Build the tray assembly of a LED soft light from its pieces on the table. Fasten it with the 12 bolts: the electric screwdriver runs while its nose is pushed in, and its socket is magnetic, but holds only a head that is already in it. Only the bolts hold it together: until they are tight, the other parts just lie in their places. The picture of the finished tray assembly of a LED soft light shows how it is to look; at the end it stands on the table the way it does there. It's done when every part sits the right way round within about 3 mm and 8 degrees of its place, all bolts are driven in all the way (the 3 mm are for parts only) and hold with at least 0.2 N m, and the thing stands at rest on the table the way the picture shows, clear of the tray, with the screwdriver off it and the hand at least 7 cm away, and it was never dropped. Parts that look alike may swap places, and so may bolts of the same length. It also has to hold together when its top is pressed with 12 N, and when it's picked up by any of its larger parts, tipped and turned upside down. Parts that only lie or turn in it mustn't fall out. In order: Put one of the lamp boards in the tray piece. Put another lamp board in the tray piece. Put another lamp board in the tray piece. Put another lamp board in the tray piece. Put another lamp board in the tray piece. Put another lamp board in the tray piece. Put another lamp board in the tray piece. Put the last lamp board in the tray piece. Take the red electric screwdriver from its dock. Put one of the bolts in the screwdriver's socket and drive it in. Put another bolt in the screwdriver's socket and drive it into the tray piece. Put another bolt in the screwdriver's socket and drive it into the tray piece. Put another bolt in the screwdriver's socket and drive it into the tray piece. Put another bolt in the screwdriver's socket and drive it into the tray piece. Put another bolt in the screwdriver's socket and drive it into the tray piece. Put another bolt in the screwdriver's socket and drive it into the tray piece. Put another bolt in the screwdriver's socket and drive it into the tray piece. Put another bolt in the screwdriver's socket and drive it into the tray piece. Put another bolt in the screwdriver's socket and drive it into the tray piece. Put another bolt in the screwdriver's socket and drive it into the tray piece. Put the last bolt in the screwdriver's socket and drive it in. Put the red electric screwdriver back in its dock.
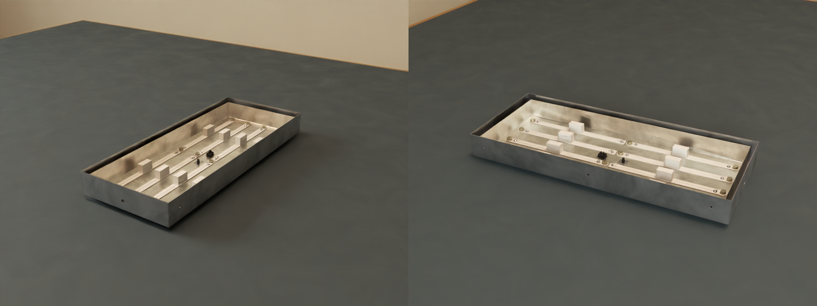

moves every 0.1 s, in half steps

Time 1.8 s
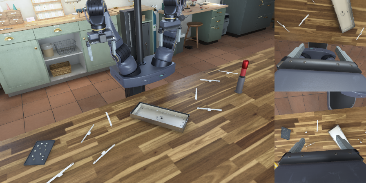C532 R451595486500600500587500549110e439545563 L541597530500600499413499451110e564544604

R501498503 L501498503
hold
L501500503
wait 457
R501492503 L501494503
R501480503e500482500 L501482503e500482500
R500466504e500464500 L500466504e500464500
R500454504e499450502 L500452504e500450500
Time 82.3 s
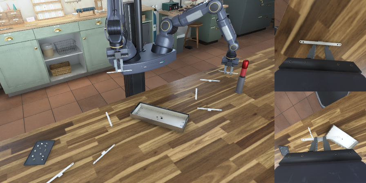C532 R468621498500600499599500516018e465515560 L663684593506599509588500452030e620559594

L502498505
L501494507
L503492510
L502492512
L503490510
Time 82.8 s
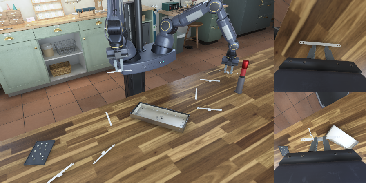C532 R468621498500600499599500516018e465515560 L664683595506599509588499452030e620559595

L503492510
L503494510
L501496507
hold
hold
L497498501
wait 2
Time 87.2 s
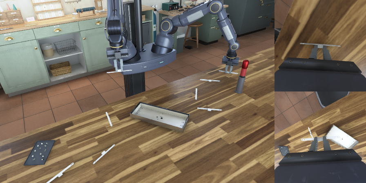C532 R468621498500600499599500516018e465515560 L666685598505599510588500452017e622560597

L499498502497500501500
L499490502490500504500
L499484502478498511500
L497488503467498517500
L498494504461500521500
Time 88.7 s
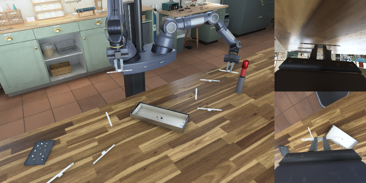C532 R468621498500600499599500516018e465515560 L667681600462558428588500453017e634591644

L496504500486500507513
L497500501
hold
L498498499503500497500
L496496498514500493500
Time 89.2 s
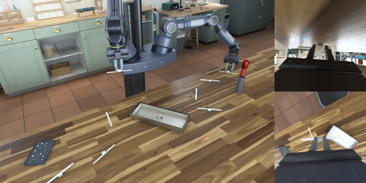C532 R468621498500600499599500516018e465515560 L667682600461557427588499453030e634595645

L496494498525500486500
L498494499536500480500
L498496499542500476500
L499498502545500475500
L500502504545500475500
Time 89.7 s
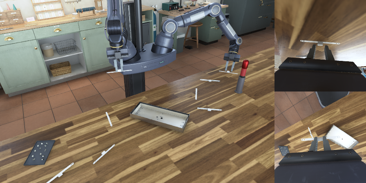C532 R468621498500600499599500516018e465515560 L667682600475584452588499453030e633574636

L501504507544500477500
L501502507545500475500
L501500507545500475500
L502498505544502477500
L500498504539502479500
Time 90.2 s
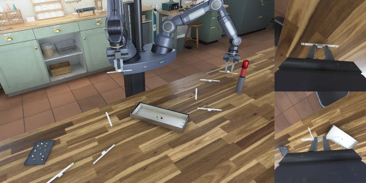C532 R468621498500600499599500516018e465515560 L668683601495599490588500452030e628561616

L500498504528500483500
L498498504516500492500
L499498502505500498500
L497500501
hold
hold
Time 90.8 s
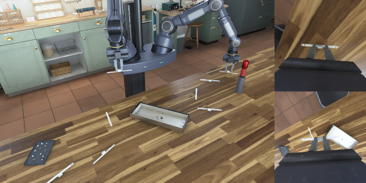C532 R468621498500600499599500516018e465515560 L668683601501600500588499452030e625559607

hold
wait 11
L499504502500498500500
L499510502500498500496
L499508502
hold
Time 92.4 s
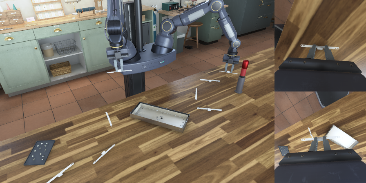C532 R468621498500600499599500516018e465515560 L668684602500600500588500453030e626561607

L499498502
hold
L499498502501498498496
hold
L498498499500500500496
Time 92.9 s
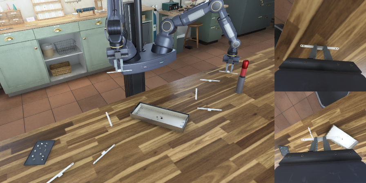C532 R468621498500600499599500516018e465515560 L668684602501600500589499454018e625561607

hold
L497498501500500500496
hold
L497498501500500500496
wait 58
L500492500
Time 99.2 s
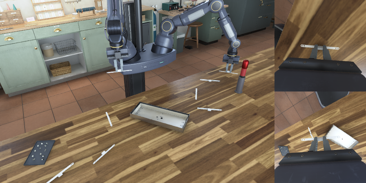C532 R468621498500600499599500516018e465515560 L668684602501600500588500453017e625561607

L498474499
L496452498498502499500
L486426497500508500500e472444517
L472418489500518500500
L446440463500536500500
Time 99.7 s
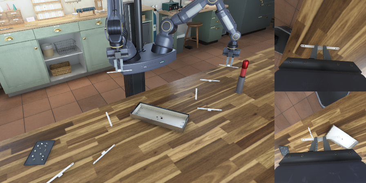C532 R468621498500600499599500516018e465515560 L665670600501600500585499447017e619549610

L424468443500552500500
L413486432502562501500
L412494430500564500500
L416498431500562500500
L413498428499562502500
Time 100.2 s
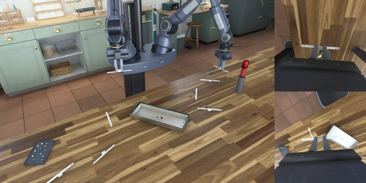C532 R468621498500600499599500516018e465515560 L641666581501600500540499408017e610540604

L415496427499562502500
L415494427500562500500
L416496425500562500500
L417500423500562500500
L415500427499564502500
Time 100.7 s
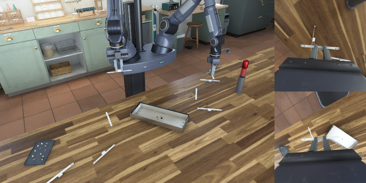C532 R468621498500600499599500516018e465515560 L621666563501600499488499401017e602538593

L416500431499564502500
L418500432500562500500
L418502430500562500500
L417502427498562499500
L416500429498564499500e478516459
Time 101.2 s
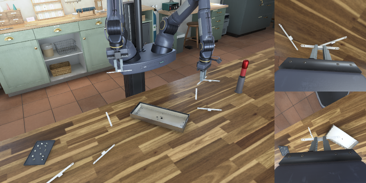C532 R468621498500600499599500516018e465515560 L597666541500600499430499429017e594540581

L415498429500564500500
L415496429499562502500
L412498430499562502500
L414498430500562500500
L419496433498560499500
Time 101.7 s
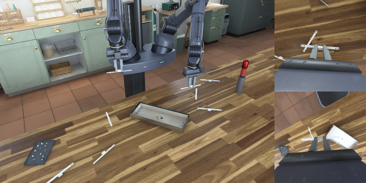C532 R468621498500600499599500516018e465515560 L574666522499600500402499480017e587545570

L419496433497562501500
L419498433499562502500
L421498433500560500500
L422498436498558499500
L431500446498550499500
